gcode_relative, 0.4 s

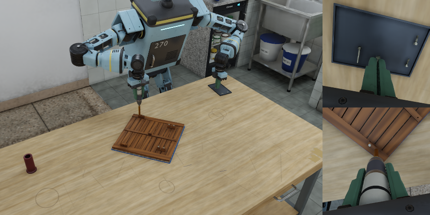R 314 -337 164, 2 0 -100, 2 -100 0, 31. L 308 278 32, 1 -1 -100, 99 -13 1, 2. Base. Camera 1628 -1096 1143, -67 47 -57, 56 83 3

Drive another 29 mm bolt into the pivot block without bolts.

T1 G91 G1 X1.3 Y3.0 Z27.3 A0.0 B0.0 C0.0 S1.4
T2 G91 G1 X19.1 Y-43.5 Z26.0 A-10.4 B-6.3 C-23.3 S0.0
